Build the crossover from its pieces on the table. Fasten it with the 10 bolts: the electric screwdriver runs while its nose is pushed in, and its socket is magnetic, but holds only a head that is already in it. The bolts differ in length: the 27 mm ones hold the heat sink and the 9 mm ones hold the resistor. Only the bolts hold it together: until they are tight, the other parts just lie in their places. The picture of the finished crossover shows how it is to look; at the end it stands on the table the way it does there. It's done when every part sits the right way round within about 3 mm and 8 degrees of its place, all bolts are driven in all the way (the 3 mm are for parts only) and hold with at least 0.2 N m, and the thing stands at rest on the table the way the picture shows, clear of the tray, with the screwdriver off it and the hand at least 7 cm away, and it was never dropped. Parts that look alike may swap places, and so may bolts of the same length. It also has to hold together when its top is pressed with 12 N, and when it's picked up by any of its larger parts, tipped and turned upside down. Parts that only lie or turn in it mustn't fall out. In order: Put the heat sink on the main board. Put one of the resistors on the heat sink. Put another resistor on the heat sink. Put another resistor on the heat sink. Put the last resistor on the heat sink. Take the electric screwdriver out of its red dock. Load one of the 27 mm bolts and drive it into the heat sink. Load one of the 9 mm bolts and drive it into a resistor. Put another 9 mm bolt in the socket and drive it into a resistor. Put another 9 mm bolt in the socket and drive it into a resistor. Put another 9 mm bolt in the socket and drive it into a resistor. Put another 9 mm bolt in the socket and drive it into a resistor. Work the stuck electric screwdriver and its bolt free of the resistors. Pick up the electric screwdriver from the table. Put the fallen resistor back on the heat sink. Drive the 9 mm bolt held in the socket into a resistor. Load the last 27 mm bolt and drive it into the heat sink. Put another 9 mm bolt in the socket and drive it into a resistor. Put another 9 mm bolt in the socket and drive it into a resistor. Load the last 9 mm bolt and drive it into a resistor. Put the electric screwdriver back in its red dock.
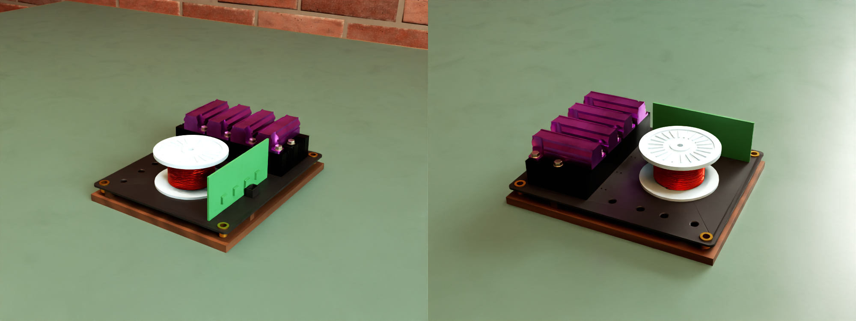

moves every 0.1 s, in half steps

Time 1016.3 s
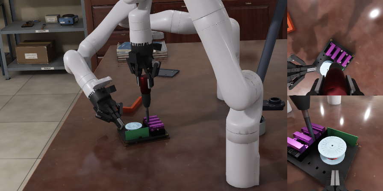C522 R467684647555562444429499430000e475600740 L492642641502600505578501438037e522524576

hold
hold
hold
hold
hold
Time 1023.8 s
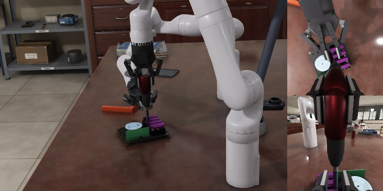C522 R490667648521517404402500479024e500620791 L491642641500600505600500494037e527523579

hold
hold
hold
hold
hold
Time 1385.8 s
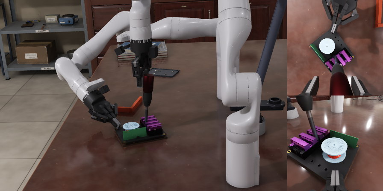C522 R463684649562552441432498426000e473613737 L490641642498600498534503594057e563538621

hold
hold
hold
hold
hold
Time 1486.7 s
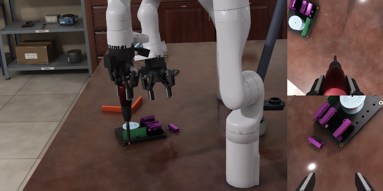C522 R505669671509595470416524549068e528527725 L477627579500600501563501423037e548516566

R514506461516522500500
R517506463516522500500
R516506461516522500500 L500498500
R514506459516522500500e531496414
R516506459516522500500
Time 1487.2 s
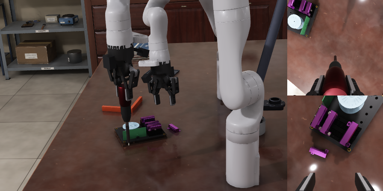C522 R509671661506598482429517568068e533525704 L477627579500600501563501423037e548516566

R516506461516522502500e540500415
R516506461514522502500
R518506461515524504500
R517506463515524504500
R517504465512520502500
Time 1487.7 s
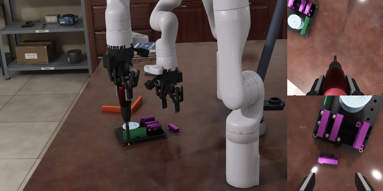C522 R513672651502600494445506583068e542526686 L477627579500600501563501423037e548516567

R512504472510516502500
R509504478509512503500
R504504487506508501500
R503502493
R502500498
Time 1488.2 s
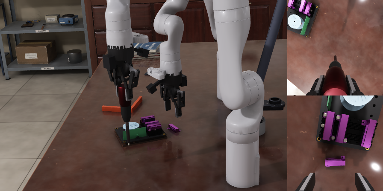C522 R515673646501600501454500589068e546528678 L477627579500600501563501423037e548516566

hold
hold
hold
R500500500
hold
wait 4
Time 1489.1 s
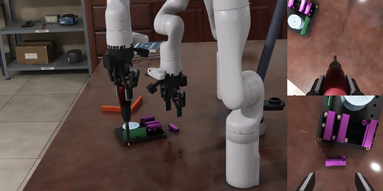C522 R515673646501600501453500588068e546528678 L477627579500600501563501423037e548516566

hold
hold
hold
hold
hold
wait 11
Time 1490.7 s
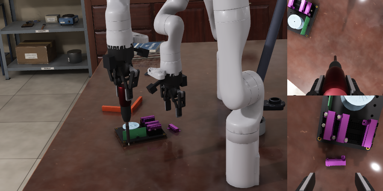C522 R515673646501600501453500588068e546528678 L477627579500600501563501423037e548516566

hold
hold
hold
hold
hold
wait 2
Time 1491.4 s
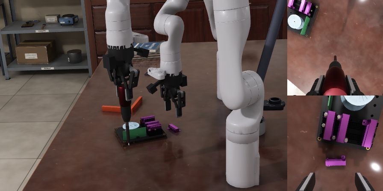C522 R515673646501600501453500588068e546528678 L477627579500600501563501423037e548516566

hold
hold
hold
hold
hold
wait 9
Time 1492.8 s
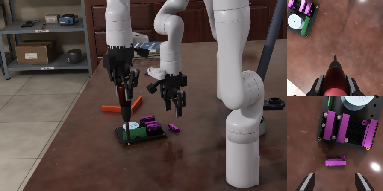C522 R515673646501600501453500588068e546528678 L477627579500600501563501423037e548516566

hold
hold
hold
hold
hold
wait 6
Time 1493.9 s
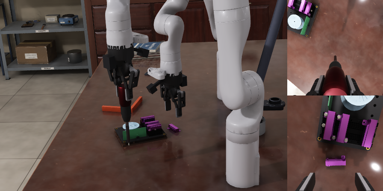C522 R515673646501600501453500588068e546528678 L477627579500600501563501423037e548516566

hold
hold
hold
hold
hold
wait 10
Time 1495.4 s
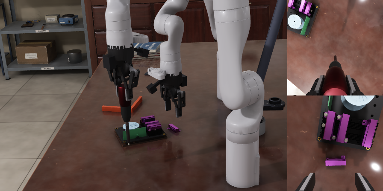C522 R515673646501600501453500588068e546528678 L477627579500600501563501423037e548516566

hold
hold
hold
hold
hold
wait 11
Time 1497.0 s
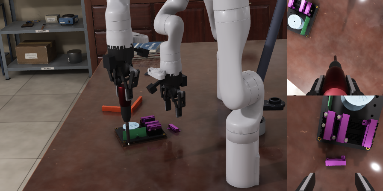C522 R515673646501600501453500588068e546528678 L477627579500600501563501423037e548516566

hold
hold
hold
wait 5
R500506500
R498514500
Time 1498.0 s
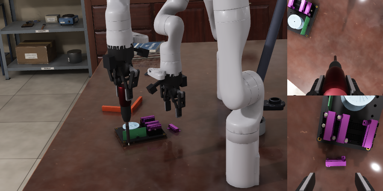C522 R515674646501600500453500588068e545528677 L477627579500600501563501423037e548516566

R498526502500498500500
R500534502
R500542500500498500500
R500544500
R498538500
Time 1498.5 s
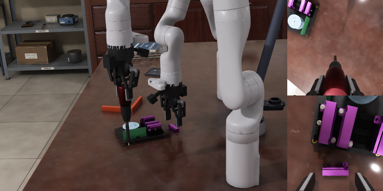C522 R515684646501600501452500588068e540533672 L477627579500600501563501423037e548516566

R500530500
R498522500
R500514500
R500506500
hold
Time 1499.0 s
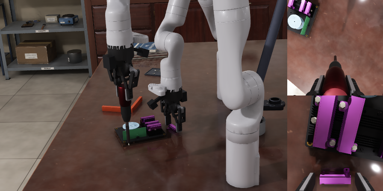C522 R515688646501600501452500588068e537536669 L477627579500600501563501423037e548516566

R500500500
R500500500500498500460
R500500500500498500460
R500500500500500500460
R500500500500500500460
R500500500500500500490
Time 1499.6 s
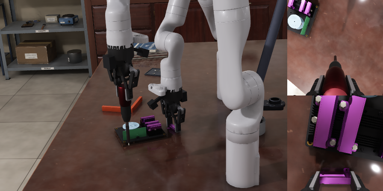C522 R515688646501600501452500588049e537536669 L477627579500600501563501423037e548516566

R500500500500500500490
R500500500500500502490
hold
R500500500500500500500
hold
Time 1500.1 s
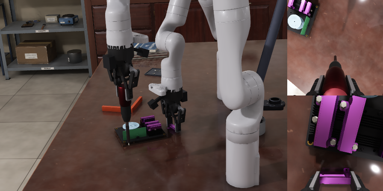C522 R515688646500600501451499587049e537536669 L477627579500600501563501423037e548516566

hold
hold
hold
hold
hold
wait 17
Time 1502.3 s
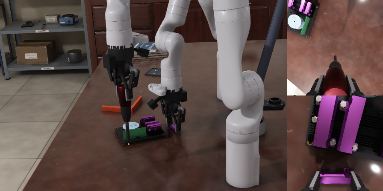C522 R515688646500600501452500587049e537536669 L477627579500600501563501423037e548516566

hold
hold
hold
hold
hold
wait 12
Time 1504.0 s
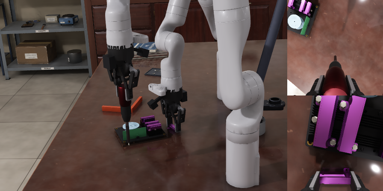C522 R515688646500600501452500587049e537536669 L477627579500600501563501423037e548516566

hold
hold
hold
hold
hold
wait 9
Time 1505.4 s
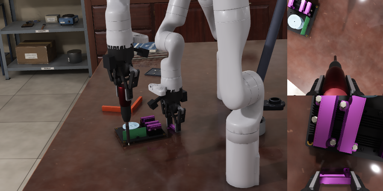C522 R515688646500600501452500587049e537536669 L477627579500600501563501423037e548516566

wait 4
R500496500
R500488500
R498474500500502500500
R498460500500504500500
R494448499500512500500
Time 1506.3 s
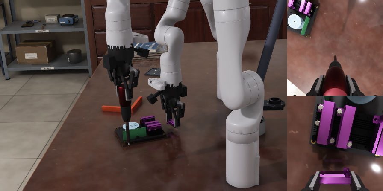C522 R515683646500600500453500588049e540533672 L477627579500600501563501423037e548516566

R490442500500524500500
R484442498500538500500
R480448499500552500500
R475460498502562500500
R472468500502566498500e521498489
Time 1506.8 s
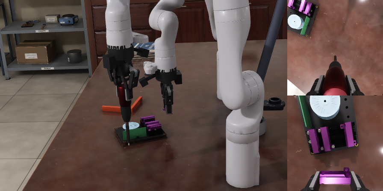C522 R509669646500600500495500600049e548528677 L477627579500600501563501423037e548516566

R471474498500566498500
R470480501500566500500
R471484498500566500500
R473488498500566500500
R471490498500566500500
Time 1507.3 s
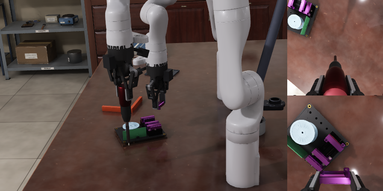C522 R502664646501600499553500585049e551528674 L477627579500600501563501423037e548516566

R474492500502566500500
R472496500502566500500
R472502500500564500500
R474514500500560500500
R478526499500550500500
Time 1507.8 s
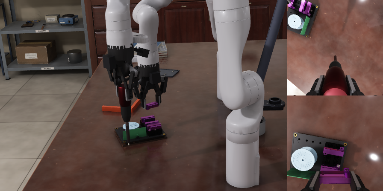C522 R495665646501600500591499542049e551532667 L477627579500600501563501423037e548516566

R484536500500536500500
R490540502500520500500
R496536503500510500500
R500524500
R502512500
